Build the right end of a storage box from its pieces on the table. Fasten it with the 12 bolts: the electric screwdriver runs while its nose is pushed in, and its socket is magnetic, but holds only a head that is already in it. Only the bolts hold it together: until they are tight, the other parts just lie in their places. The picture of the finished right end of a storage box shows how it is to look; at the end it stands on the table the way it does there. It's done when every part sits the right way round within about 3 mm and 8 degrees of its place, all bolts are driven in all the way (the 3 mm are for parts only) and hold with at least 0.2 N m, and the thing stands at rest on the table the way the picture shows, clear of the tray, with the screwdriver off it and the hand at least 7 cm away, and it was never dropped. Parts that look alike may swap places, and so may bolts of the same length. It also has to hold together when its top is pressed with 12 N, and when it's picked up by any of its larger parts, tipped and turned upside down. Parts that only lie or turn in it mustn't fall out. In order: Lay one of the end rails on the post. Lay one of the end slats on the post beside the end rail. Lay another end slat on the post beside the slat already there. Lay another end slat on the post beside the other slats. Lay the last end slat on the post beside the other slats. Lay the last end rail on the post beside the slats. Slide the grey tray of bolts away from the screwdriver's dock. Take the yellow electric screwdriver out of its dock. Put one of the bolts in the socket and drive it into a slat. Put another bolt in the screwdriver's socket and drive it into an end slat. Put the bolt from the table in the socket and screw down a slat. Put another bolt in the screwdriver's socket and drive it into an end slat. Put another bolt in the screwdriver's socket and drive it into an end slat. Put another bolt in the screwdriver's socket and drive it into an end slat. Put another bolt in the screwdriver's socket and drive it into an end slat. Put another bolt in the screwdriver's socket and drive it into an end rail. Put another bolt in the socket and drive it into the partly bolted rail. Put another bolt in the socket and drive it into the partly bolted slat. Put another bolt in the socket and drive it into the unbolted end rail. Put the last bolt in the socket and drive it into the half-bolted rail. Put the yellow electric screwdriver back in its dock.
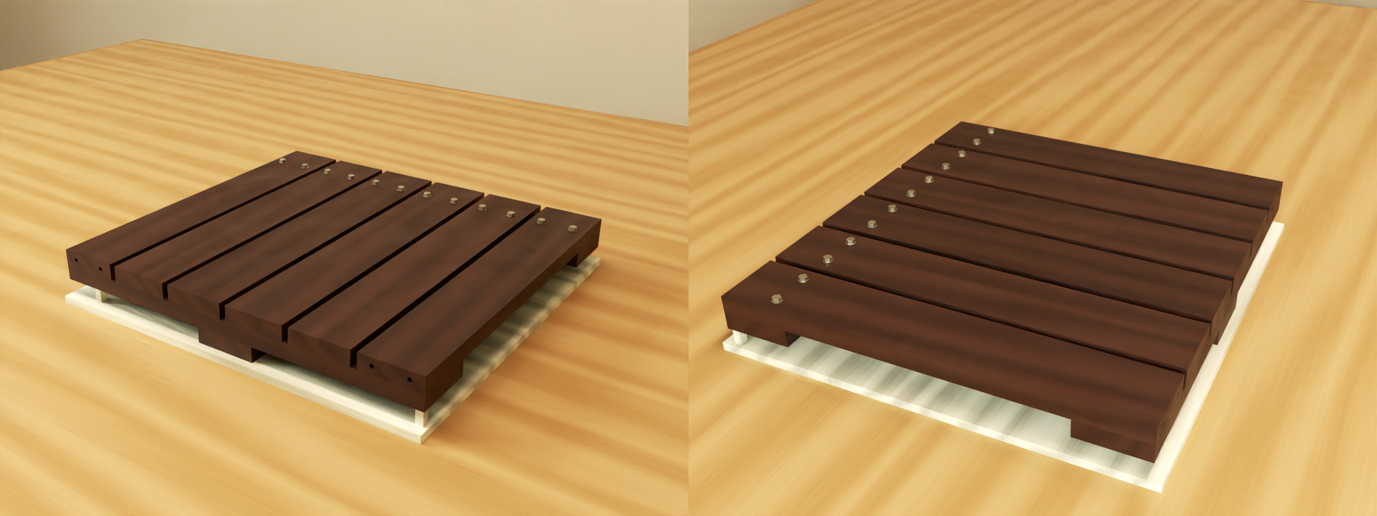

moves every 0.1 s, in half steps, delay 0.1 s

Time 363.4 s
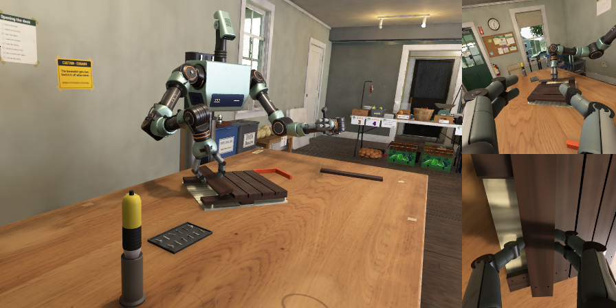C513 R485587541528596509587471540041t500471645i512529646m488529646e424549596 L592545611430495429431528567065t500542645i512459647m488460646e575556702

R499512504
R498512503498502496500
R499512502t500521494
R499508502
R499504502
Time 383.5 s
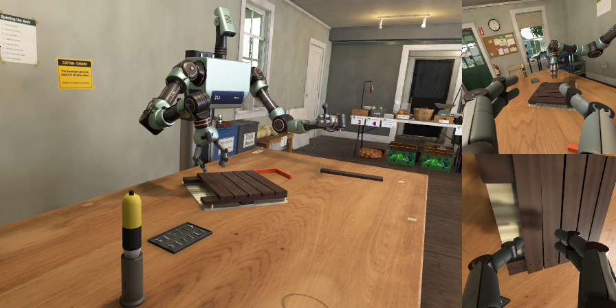C513 R487574542530595507587470539049t500466645i512533646m488533646e422543594 L592539611430495429431528567065t500542645i512459647m488460646e575552702

R499436502e506436502 L498436503e501432498
R500430500e505428503 L501432503e500424500
R501432503e506424506 L501432503e498418499
R501436503e506424509 L498436503e497416501
R501446503e508430510 L497448505e493420503
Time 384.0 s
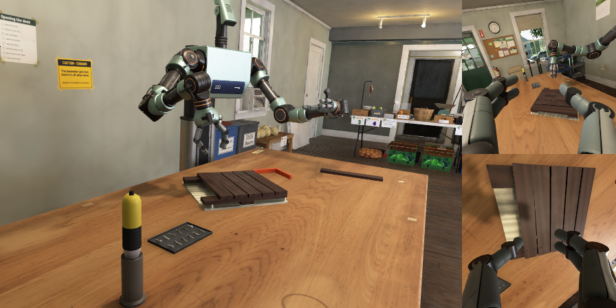C513 R487558542530595507587470539049t500466645i512533646m488533646e421529593 L592522611429495430431528567065t500542645i512459647m488460646e576538702

R501456503e507436512 L498456503e493426503
R501474503e508452513 L499474504e493440503
Re508468510 Le493458503
R501496503
L499498502
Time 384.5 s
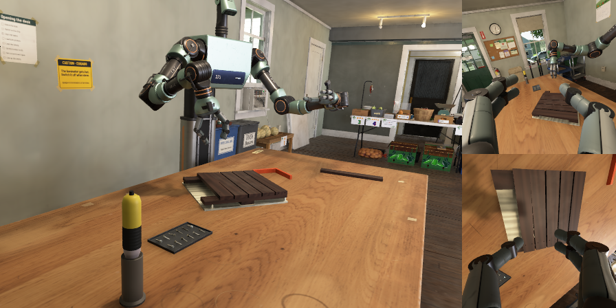C513 R487550542530595507587470539049t500466645i512533646m488533646e422518594 L592515611430495429431528567065t500542645i512459647m488460646e576526702

L499498502
hold
hold
hold
hold
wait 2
